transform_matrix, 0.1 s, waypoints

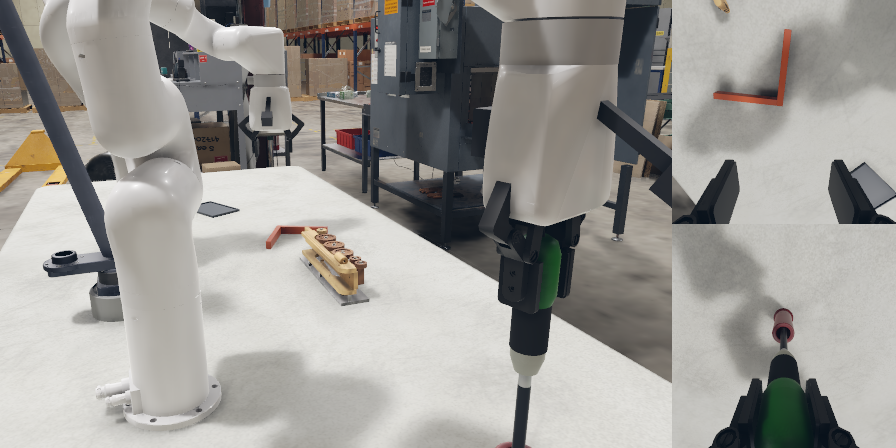R 318 -698 1042, 0 0 -100, -95 -32 0, 34. L 380 339 979, 0 0 -100, -94 34 0, 70. Camera 37 -1019 1201, 34 90 -29, 94 -35 -1
right matrix: 0.315 -0.949 -0.003 0.318 -0.949 -0.315 0.002 -0.698 -0.003 0.002 -1.000 1.042; gripper: 0.034
left matrix: -0.343 -0.939 -0.003 0.380 -0.939 0.343 -0.005 0.339 0.005 0.001 -1.000 0.979; gripper: 0.070

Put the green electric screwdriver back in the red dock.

right matrix: 0.313 -0.950 -0.006 0.319 -0.950 -0.313 -0.002 -0.697 0.000 0.006 -1.000 1.026; gripper: 0.000
left matrix: -0.344 -0.939 -0.008 0.380 -0.939 0.344 -0.003 0.339 0.006 0.006 -1.000 0.979
